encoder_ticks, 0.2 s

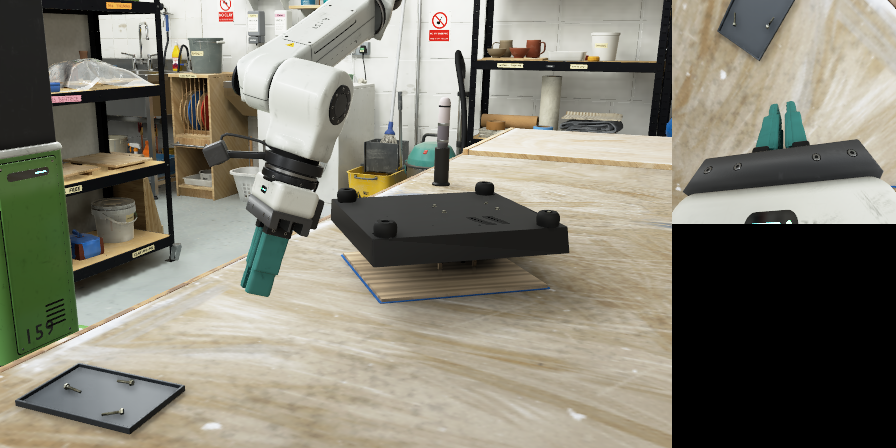R joints -26 72 124 111 108 51 40, 672 -230 101, -20 -25 -95, -77 63 0, 10. Torso joints 566. Base. Camera 1117 -863 375, -46 85 -26, 88 47 0
1750,2868,3460,3305,3278,2632,2502,10,566,0,0,2048

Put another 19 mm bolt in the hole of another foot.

1870,2861,3467,3297,3330,2676,2480,10,566,0,0,2048
